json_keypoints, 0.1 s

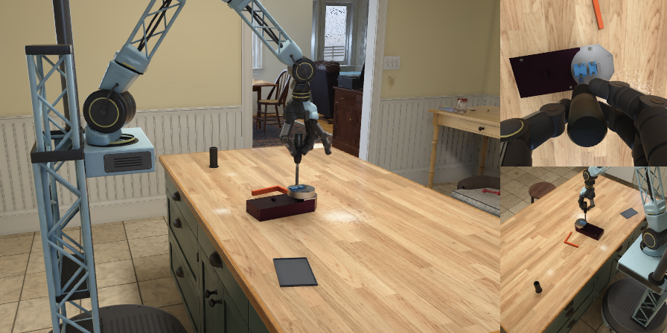R 672 -101 991, 5 9 -99, 100 -8 4, 16, tips 0 -21 175, 30 14 177, 0 18 177, -30 95 176. Camera -14 -1526 1362, 32 91 -26, 94 -33 0
{"arm": {"points": [666.6, -111.4, 1110.4, 654.1, -99.2, 990.3, 690.1, -102.1, 991.7], "thumb": [0.0, -21.2, 175.1], "index": [30.3, 13.9, 177.4], "middle": [0.0, 18.2, 177.3], "ring": [-30.3, 94.8, 176.0]}}

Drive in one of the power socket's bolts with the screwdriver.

{"arm": {"points": [667.2, -109.1, 1106.2, 662.0, -97.4, 986.4, 683.4, -99.1, 987.2], "thumb": [0.0, -3.3, 168.0], "index": [30.3, 0.1, 172.4], "middle": [0.0, 2.6, 170.5], "ring": [-30.3, 95.3, 175.9]}}
